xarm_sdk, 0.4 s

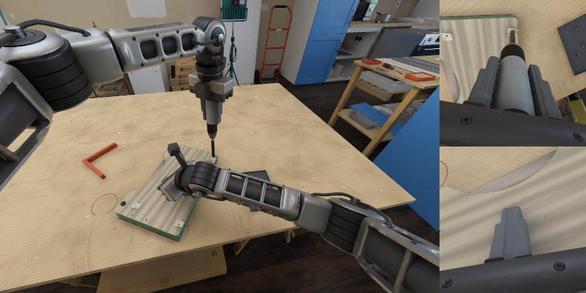R 432 192 56, 39 66 -64, 87 -50 1, 0. L 555 59 214, 0 -1 -100, -50 -86 0, 32. Base. Head 4 42. Camera 123 6 488, 74 5 -67, 7 -100 0
right.set_servo_cartesian([431.6, 192.3, 55.6, 179.4, -50.2, 60.4])
right.set_gripper_position(0)
left.set_servo_cartesian([555.3, 58.9, 214.5, 179.8, -0.4, -30.2])
left.set_gripper_position(248)
base.move(0.0, 0.0, 0.0)
head.move(4.0, 42.0)

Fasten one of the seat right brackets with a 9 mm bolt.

right.set_servo_cartesian([431.8, 191.5, 52.6, 179.4, -49.7, 60.3])
left.set_servo_cartesian([557.8, 58.0, 215.4, 179.8, -0.2, -30.1])
left.set_gripper_position(0)
base.move(0.0, 0.1, 0.0)
head.move(3.8, 42.0)
